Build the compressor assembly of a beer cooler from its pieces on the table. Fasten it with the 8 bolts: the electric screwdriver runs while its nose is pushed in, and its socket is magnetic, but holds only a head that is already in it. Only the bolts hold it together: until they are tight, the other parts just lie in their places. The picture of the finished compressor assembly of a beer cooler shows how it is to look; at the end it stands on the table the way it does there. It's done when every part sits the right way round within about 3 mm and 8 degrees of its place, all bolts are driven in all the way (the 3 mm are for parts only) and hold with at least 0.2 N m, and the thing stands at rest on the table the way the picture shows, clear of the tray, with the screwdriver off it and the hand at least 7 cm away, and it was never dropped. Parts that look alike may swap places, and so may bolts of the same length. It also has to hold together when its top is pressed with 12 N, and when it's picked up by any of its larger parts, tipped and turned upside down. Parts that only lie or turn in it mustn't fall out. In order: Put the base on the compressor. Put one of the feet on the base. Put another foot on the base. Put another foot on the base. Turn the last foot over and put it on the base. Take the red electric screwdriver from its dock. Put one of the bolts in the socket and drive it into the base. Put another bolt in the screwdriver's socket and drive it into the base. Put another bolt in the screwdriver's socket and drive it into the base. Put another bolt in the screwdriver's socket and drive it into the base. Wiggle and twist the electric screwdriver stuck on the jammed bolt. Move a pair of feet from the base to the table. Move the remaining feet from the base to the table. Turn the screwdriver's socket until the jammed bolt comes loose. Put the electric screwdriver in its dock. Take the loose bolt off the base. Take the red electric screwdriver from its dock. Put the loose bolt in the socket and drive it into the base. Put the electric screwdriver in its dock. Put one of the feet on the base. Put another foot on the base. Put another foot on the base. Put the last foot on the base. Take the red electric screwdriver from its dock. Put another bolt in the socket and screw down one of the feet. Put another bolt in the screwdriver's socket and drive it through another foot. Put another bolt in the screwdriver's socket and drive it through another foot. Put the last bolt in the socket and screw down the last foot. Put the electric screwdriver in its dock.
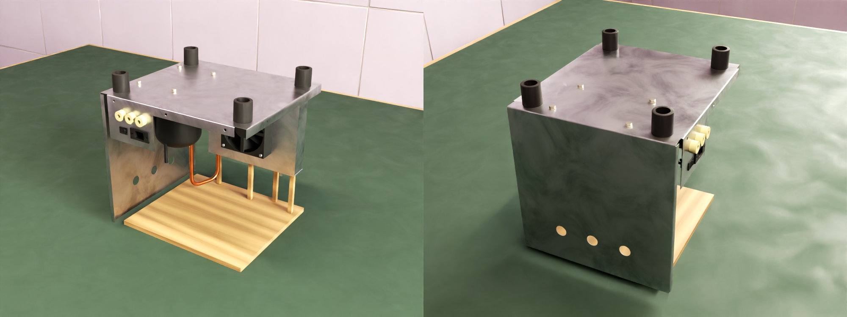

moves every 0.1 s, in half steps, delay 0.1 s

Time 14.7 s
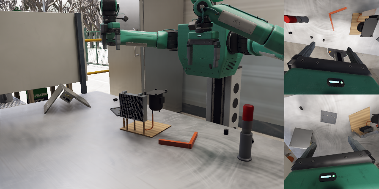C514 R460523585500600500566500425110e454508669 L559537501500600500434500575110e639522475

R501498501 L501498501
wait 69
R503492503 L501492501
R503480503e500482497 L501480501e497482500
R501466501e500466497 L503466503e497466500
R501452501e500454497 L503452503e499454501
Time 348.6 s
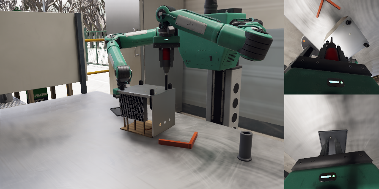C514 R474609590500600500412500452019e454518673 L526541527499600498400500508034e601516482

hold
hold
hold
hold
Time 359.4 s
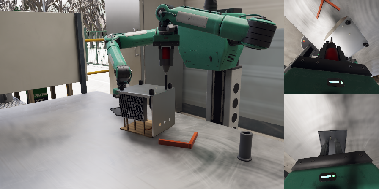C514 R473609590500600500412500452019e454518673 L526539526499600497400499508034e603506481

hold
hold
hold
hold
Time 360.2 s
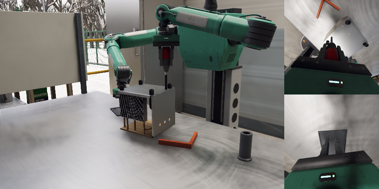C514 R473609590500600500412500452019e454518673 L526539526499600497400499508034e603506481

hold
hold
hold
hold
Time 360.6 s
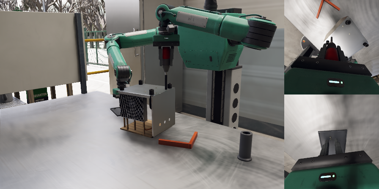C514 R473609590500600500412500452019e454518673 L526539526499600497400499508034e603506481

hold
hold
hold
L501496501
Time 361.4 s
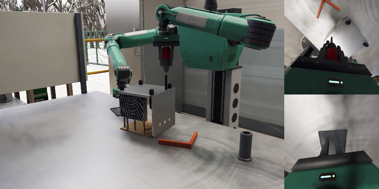C514 R473609590500600500412500452019e454518673 L526539527499600497400500508034e603506481

hold
hold
hold
hold
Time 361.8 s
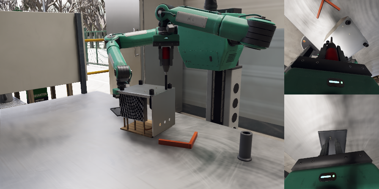C514 R473609590500600500412500452019e454518673 L526539527500600497400500508033e603506481

hold
hold
hold
hold
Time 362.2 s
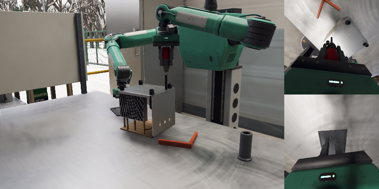C514 R473609590500600500412500452019e454518673 L526539527500600497400500508034e603506481

hold
hold
hold
hold
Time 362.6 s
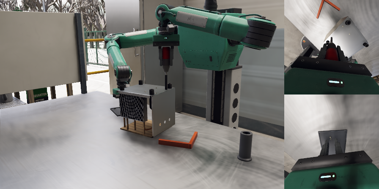C514 R473609590500600500412500452019e454518673 L526539527499600497400500508034e603506481

hold
hold
hold
hold
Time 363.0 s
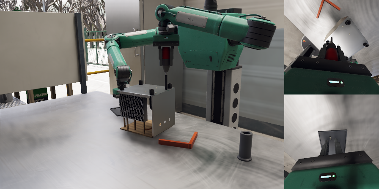C514 R473609590500600500412500452019e454518673 L526539527500600497400500508033e603506481

hold
hold
hold
hold
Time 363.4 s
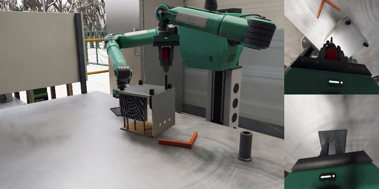C514 R473609590500600500412500452019e454518673 L526539527500600497400500508034e603506481

L499496501506500500500
L500496503e501494499
L500496503500500500500e499502501
L501498501
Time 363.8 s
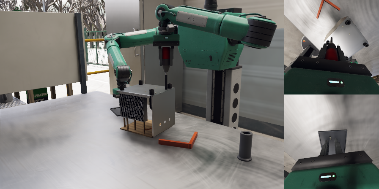C514 R473609590500600500412500452019e454517673 L526539527500600497400500508033e603506481

hold
hold
hold
hold
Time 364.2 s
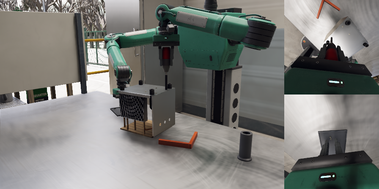C514 R473609590500600500412500452019e454517673 L526539527499600497400500508034e603506481

hold
L499498501503500500500
L500498503
hold
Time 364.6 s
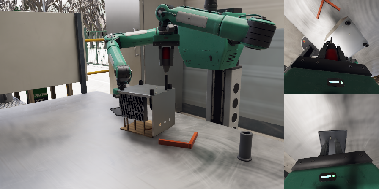C514 R474609590500600500412500452019e454517673 L526539527499600497400500508033e603506481

hold
hold
hold
hold
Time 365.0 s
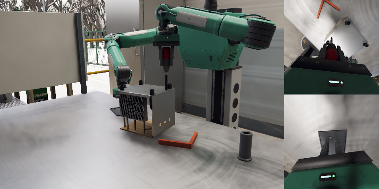C514 R473609590500600500412500452019e454517673 L526539527499600497400500508034e603506481

hold
hold
hold
hold
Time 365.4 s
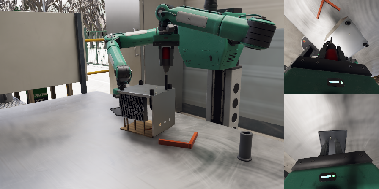C514 R473609590500600500412500452019e454517673 L526539527500600497400500508033e603506481

hold
hold
hold
hold
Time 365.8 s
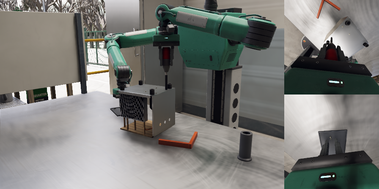C514 R474609590500600500412500452019e454517673 L526539527500600497400500508033e603506481

hold
hold
hold
hold
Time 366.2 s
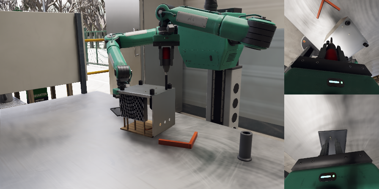C514 R473609590500600500412500452019e454517673 L526539527500600498400500508034e603507481

hold
hold
L500496500
hold
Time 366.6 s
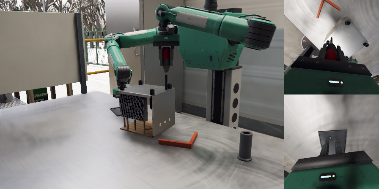C514 R473609590500600500412500452019e454517673 L526539527499600498400500508034e603507481

hold
hold
hold
hold
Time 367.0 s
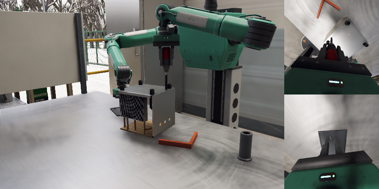C514 R473609590500600500412500452019e454517673 L526539527500600498400500508034e603507481

hold
hold
hold
hold
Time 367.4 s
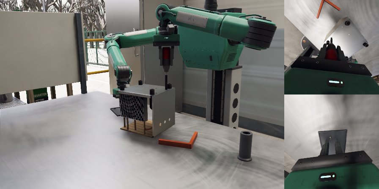C514 R474609590500600500412500452019e454517673 L526539527499600497400500508034e603507481

hold
hold
hold
hold
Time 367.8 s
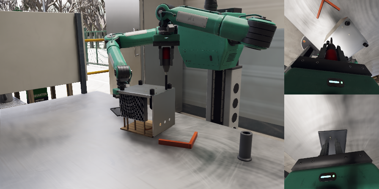C514 R473609590500600500412500452019e454517673 L526539526500600497400500508034e603507481

hold
hold
hold
hold
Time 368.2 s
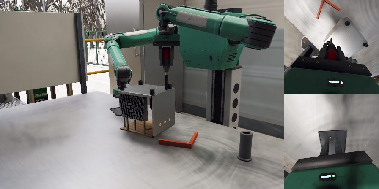C514 R473609590500600500412500452019e454517673 L526539526500600497400500508034e603506481

hold
hold
hold
hold
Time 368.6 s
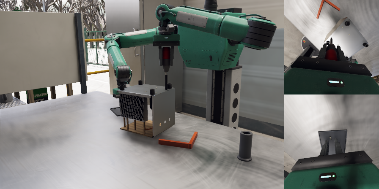C514 R474609590500600500412500452019e454517673 L526539526499600497400500508034e603507481

hold
hold
hold
hold
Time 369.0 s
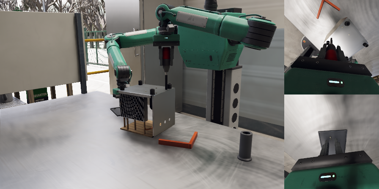C514 R474609590500600500412500452019e454517673 L526539526499600497400500508034e603506481

L499498501506500497500
hold
L498498504507500499500
hold
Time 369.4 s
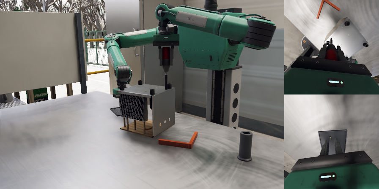C514 R474609590500600500412500452019e454517673 L526539526500600497400500508033e603506481

hold
hold
hold
hold
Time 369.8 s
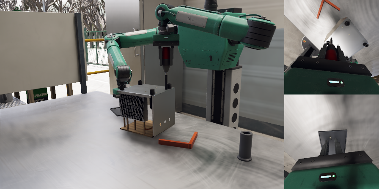C514 R474609590500600500412500452019e454517673 L526539526500600498400500508034e603506481

L500500503
hold
hold
hold
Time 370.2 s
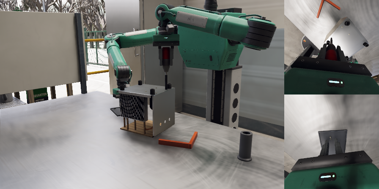C514 R474609590500600500412500452019e454517673 L526539527500600498400500508034e603507481

hold
hold
hold
hold
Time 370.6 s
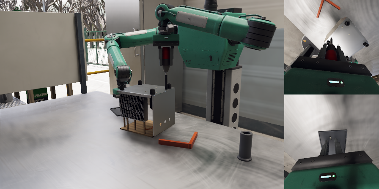C514 R473609590500600500412500452019e454517673 L526539527500600498400500508034e603507481

hold
hold
hold
hold
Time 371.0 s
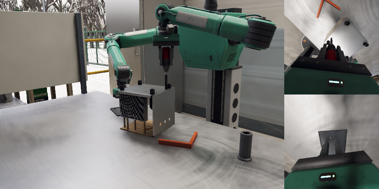C514 R474609590500600500412500452019e454517673 L526539527500600498400500508034e603507481

hold
hold
hold
hold
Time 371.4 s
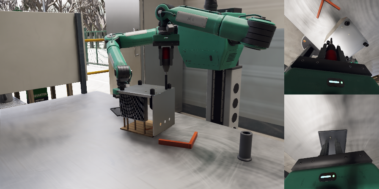C514 R473609590500600500412500452019e454517673 L526539527500600498400500508034e603507481

hold
hold
hold
hold
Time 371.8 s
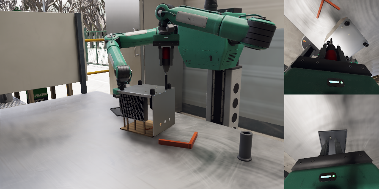C514 R474609590500600500412500452019e454517673 L526539527500600498400500508034e603507481

hold
hold
hold
hold
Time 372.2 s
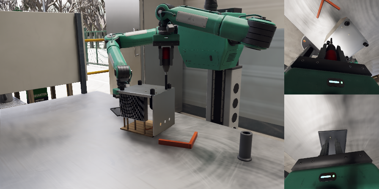C514 R474609590500600500412500452019e454517673 L526539527500600498400500508033e603507481

hold
hold
hold
hold
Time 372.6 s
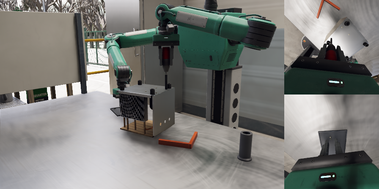C514 R474609590500600500412500452019e454517673 L526539527500600498400500508033e603507481

hold
hold
hold
hold
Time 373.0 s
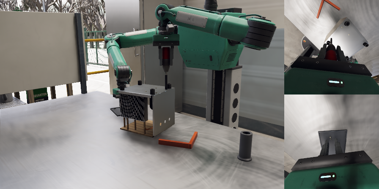C514 R473609590500600500412500452019e454517673 L526539526500600498400500508034e603507481

hold
hold
hold
hold
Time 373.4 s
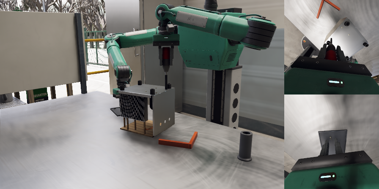C514 R474609590500600500412500452019e454517673 L526539526499600497400500508034e603507481

hold
hold
hold
hold
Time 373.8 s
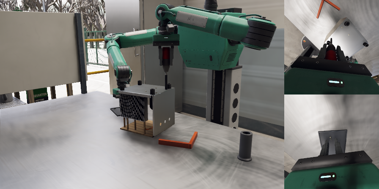C514 R474609590500600500412500452019e454517673 L526539527500600498400500508034e603507481

hold
hold
hold
hold
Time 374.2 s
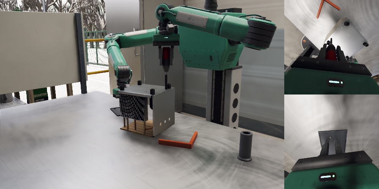C514 R474609590500600500412500452019e454517673 L526539527500600498400500508034e603507481

hold
L500500503504498499500
hold
hold
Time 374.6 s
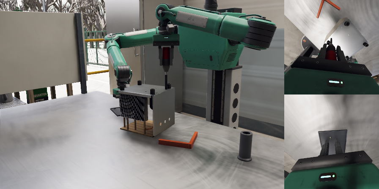C514 R474609590500600500412500452019e454517673 L526539527500600498400500508033e603507481

hold
hold
hold
hold
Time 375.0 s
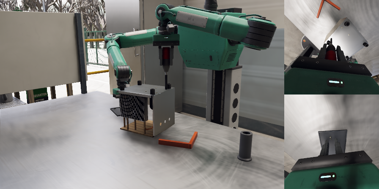C514 R474609590500600500412500452019e454517673 L526539527500600498400500508033e603506481

hold
hold
hold
hold
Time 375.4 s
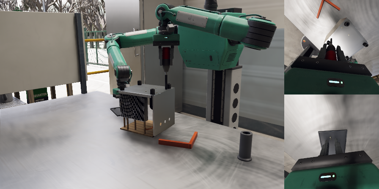C514 R474609590500600500412500452019e454517673 L526539527500600497400500508034e603506481

hold
L500502503
L500500503
L501500504503500500500e504496499
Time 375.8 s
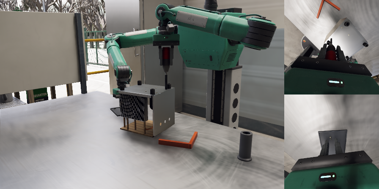C514 R474609590500600500412500452019e454517673 L526538526499600498400500508034e603506481

Re500504497 L504500507501500501500e506488497
hold
L501498504
hold
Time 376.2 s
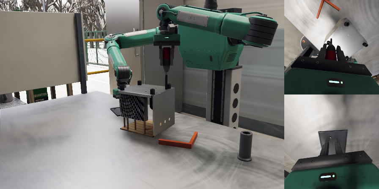C514 R473609590500600500412500452019e454518673 L526538527499600497400499508034e604504481

hold
hold
L503500506
L503500506503500500500e504492499
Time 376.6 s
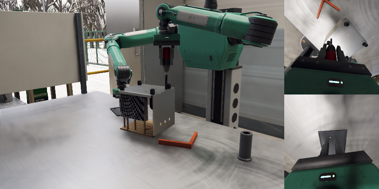C514 R473609590500600500412500452019e454518673 L526538527498600496400499508034e604504481

hold
L503500506
hold
hold
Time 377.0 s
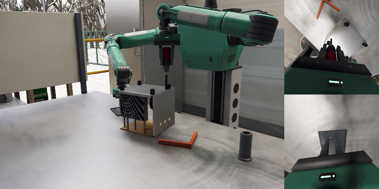C514 R473609590500600500412500452019e454518673 L526538527498600496400498507034e605502481

hold
hold
hold
L505498506503500500500
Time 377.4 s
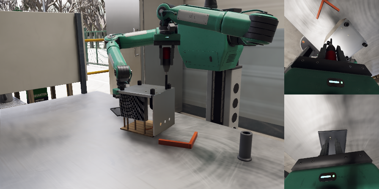C514 R473609590500600500412500452019e454518673 L526538527498600496400498507033e604502481

L504500507
L504498507
hold
hold
